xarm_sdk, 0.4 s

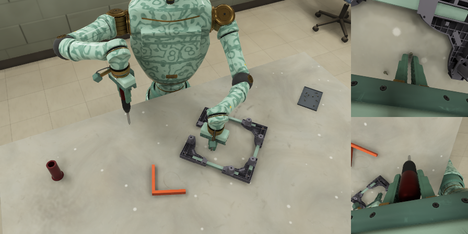R 520 -199 282, 0 0 -100, -80 -60 0, 32. L 585 153 12, 0 0 -100, -50 -87 0, 8. Base. Camera 1340 -66 1086, -66 5 -75, 7 100 0
right.set_servo_cartesian([520.5, -198.5, 282.4, 179.9, 0.2, -53.0])
right.set_gripper_position(244)
left.set_servo_cartesian([585.5, 152.7, 12.0, -180.0, 0.2, -29.9])
left.set_gripper_position(66)
base.move(0.0, 0.0, 0.0)

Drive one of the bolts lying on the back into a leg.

right.set_servo_cartesian([520.7, -198.5, 283.1, 179.9, 0.2, -53.0])
right.set_gripper_position(0)
left.set_servo_cartesian([585.0, 152.8, 11.4, -180.5, 0.1, -29.9])
left.set_gripper_position(4)
base.move(0.0, -0.1, 0.0)
